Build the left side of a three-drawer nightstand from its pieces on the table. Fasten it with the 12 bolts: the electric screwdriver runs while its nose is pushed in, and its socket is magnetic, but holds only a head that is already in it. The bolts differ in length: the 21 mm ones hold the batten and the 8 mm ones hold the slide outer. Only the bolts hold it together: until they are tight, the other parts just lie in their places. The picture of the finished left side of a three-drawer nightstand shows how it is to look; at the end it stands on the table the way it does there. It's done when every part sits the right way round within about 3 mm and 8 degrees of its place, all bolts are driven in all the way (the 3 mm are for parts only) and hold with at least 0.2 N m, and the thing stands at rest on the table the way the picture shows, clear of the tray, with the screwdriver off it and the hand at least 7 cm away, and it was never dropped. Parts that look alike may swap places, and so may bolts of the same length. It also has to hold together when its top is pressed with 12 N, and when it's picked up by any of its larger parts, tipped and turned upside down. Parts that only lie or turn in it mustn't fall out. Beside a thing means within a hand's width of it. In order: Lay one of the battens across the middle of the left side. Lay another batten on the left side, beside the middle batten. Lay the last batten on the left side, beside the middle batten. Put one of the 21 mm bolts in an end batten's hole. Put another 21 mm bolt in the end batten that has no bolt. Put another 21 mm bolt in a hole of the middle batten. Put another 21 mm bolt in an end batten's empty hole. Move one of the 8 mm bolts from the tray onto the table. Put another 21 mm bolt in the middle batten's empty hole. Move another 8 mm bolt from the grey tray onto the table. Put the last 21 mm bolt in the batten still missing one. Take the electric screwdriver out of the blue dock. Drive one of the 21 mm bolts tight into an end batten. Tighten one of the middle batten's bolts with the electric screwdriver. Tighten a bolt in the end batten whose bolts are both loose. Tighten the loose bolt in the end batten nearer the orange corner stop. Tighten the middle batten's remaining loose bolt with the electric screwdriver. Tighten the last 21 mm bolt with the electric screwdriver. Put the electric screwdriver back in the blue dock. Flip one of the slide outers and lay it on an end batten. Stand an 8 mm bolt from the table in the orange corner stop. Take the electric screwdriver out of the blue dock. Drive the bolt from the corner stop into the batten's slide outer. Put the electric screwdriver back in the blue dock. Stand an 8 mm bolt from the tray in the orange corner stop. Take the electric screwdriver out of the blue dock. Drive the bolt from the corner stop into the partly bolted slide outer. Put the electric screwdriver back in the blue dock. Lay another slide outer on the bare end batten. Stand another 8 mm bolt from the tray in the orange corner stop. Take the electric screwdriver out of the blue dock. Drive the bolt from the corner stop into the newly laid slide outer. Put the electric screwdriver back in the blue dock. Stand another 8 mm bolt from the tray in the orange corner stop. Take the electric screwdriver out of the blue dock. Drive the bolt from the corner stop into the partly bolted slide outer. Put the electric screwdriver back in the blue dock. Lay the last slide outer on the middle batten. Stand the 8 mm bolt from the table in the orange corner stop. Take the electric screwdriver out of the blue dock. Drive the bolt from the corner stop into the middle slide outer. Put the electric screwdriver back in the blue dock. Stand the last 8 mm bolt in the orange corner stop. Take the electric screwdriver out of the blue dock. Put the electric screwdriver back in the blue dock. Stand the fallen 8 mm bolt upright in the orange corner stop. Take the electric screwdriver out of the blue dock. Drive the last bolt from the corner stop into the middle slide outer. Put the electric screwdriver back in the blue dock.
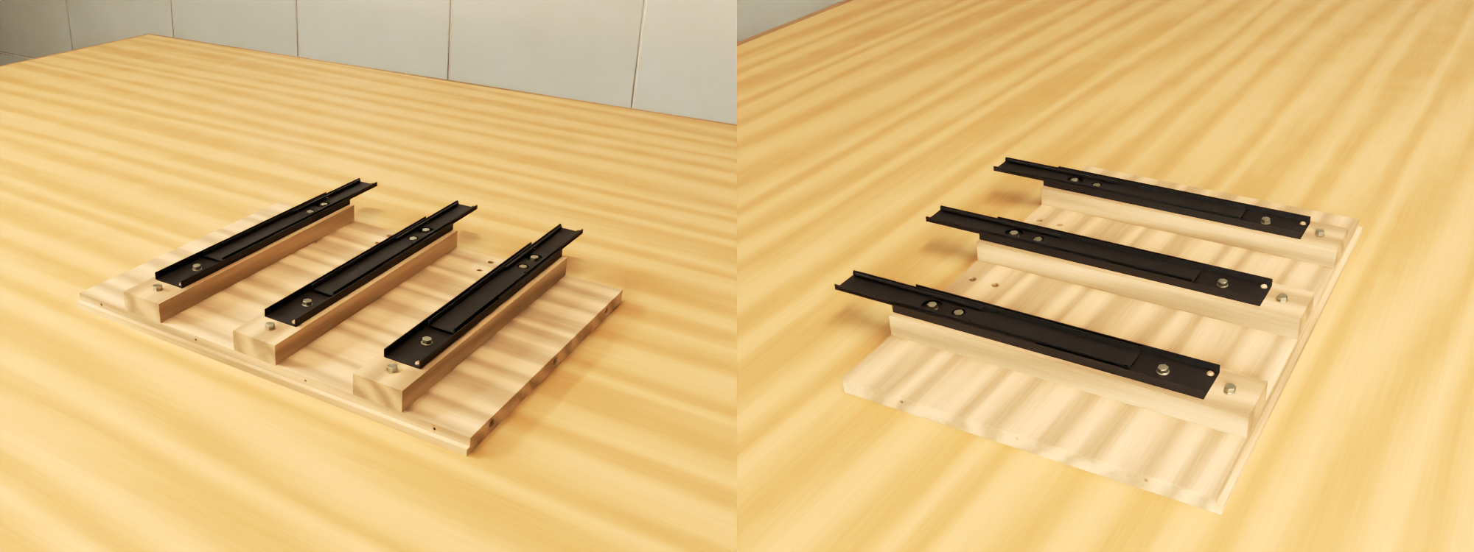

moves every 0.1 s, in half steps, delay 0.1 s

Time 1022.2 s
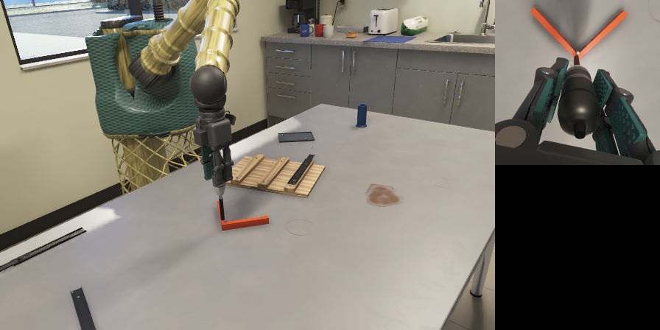C525 R473611477501600500563499422033e479503586

R507498509
R507498507
R507498505
hold
R502498500
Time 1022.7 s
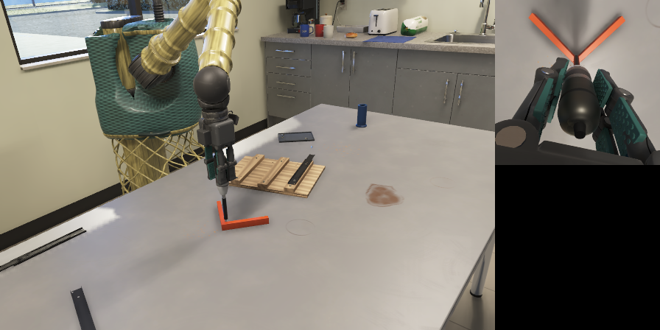C525 R475612478501600500563499422033e480503588

R502498500502500502500
hold
R500498500
hold
hold
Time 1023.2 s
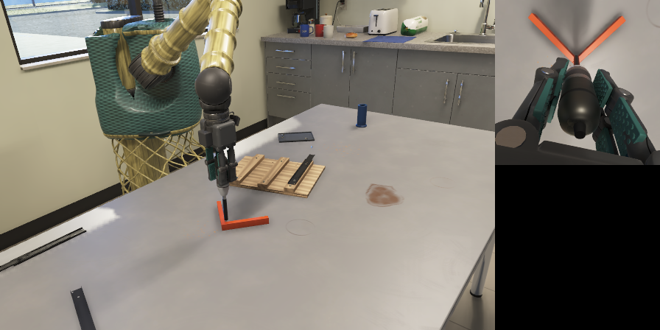C525 R475612478500600501563501422033e480504587

R500498502
hold
R500498502
R501498504
R501498504
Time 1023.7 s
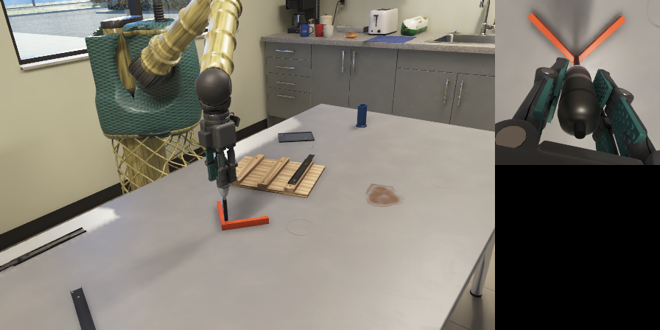C525 R475613478500600501563501422033e480505587

R500496502
hold
hold
hold
hold
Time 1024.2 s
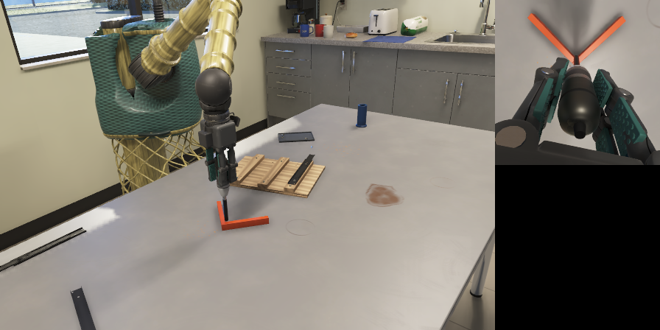C525 R475613478500600501563501422033e480505587

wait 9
R498496502
R497498505498500498500
R495498505496500499500
R494498503
hold
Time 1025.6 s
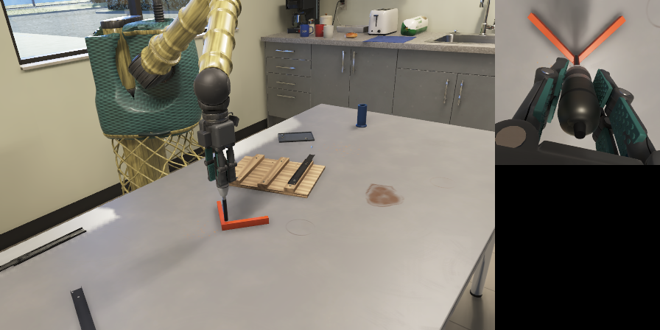C525 R475613478501600499563499422033e480504587

hold
hold
hold
hold
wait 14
R500496500500496500500
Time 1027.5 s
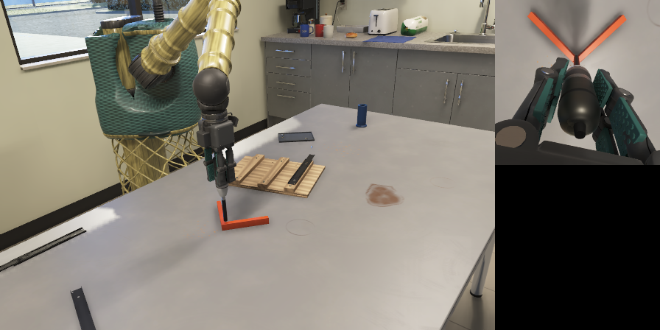C525 R474613478501600499563499422033e480503587

R500498502500484500500
R500498502500474500500
R498498502500470500500
R498498500500468500500
R498498500500468500500
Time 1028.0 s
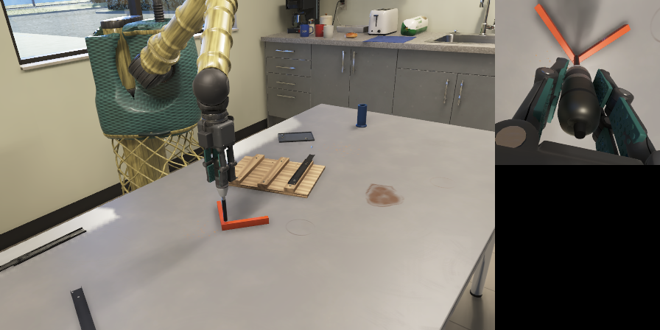C525 R474613478501600500579499439033e476500585

R498500502498468500500
R500500502498468500500
R500498500500468500500e489494495
R500498500500468502500
R500500500500470502500
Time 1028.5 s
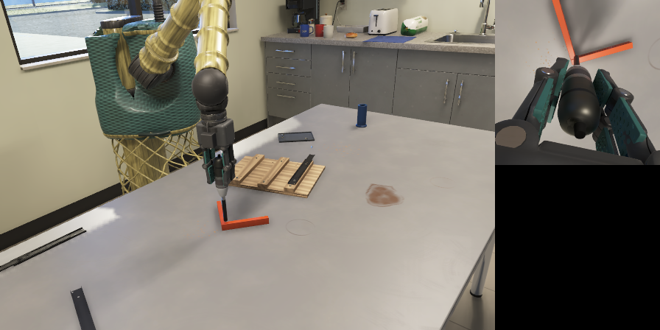C525 R474613478501600500594499466033e471497584

R498498502500470500500
R498498502500472500500
R498498500500482500500
hold
hold
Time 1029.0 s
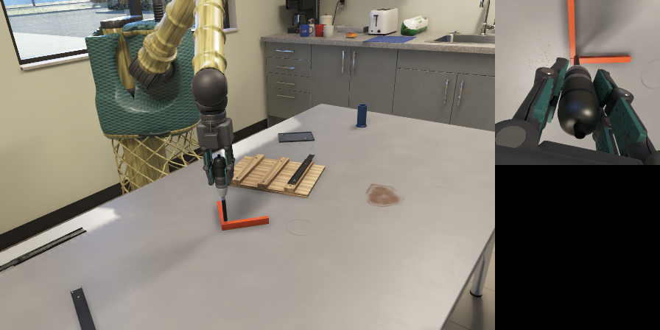C525 R474613478502600501599498485033e467495582

R500498502
hold
hold
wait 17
R500498502498502500500
R500498502498516500500
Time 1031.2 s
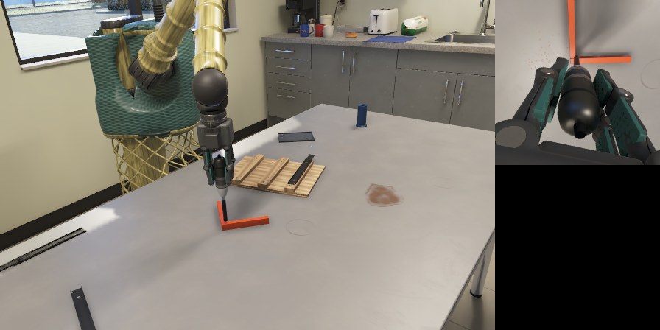C525 R474613478502600500599498484033e467495582

R500500502500528502500
R500498500500534502500
R500498502500534500500
R498498502500534500500
R499498504498534500500
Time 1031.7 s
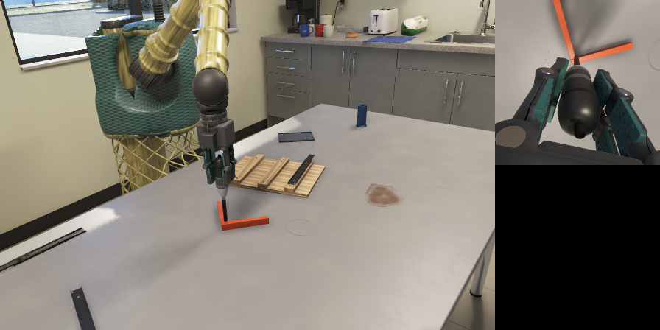C525 R474613478502600500589498455033e472498584

R500498502500534500500
R500498502500534502500
R498498500500534502500e528520510
R498496502500534500500
R498494502498534500500
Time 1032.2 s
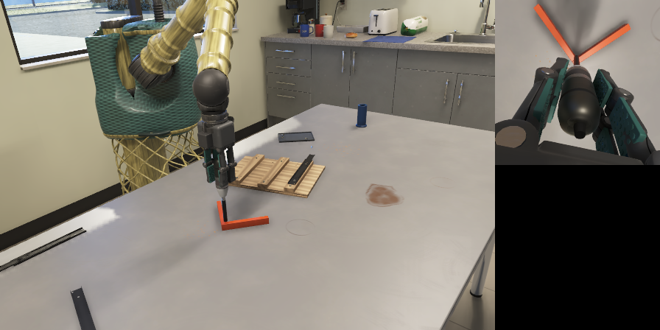C525 R474613478501600499570499428033e478502586

R500496502498534500500
R500496502500536502500
R500496502500534502500
R498498502500534500500
R498496502500534500500e519520505
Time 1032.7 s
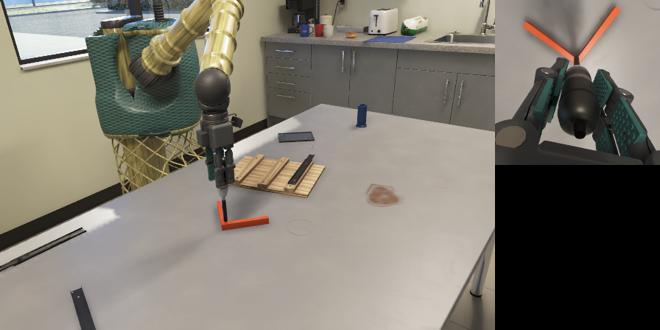C525 R474613478500600499542499409033e483506588

R500496502500534500500
R500498502500534502500
R500496500498534500500
R500496500498534500500
R500496502500534500500
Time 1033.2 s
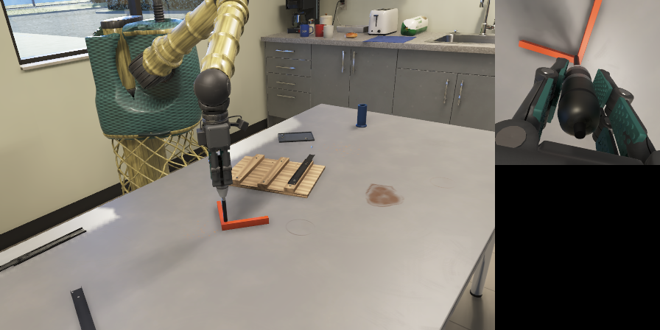C525 R474613478500600499510499401033e487511590

R500496502500532500500
R498498502498520500500
Re508508501
hold
R500496500500500500500
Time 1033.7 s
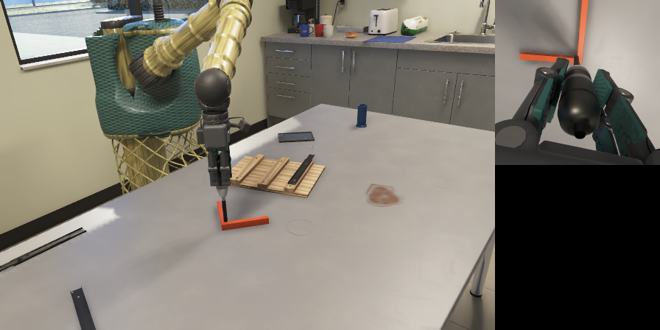C525 R474613478499600498495498400033e489513591

hold
hold
hold
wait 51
R500494502
R500492500
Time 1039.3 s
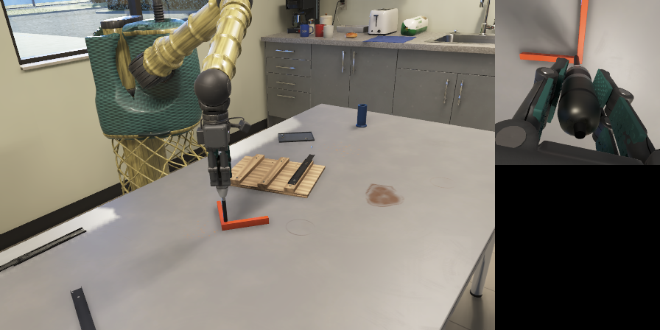C525 R474613478499600499495499400033e489513590

R500488500
R498486502
R499484504
R501480504498498500500
R503474508500492500500
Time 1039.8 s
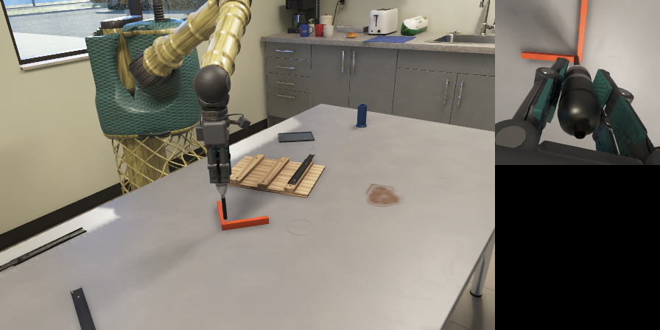C525 R474610478500600498495498400033e489511591

R506470511500486500500e500486512
R513470520500476500500
R522472529500468500500
R532474540500460500500
R539476549500450500500
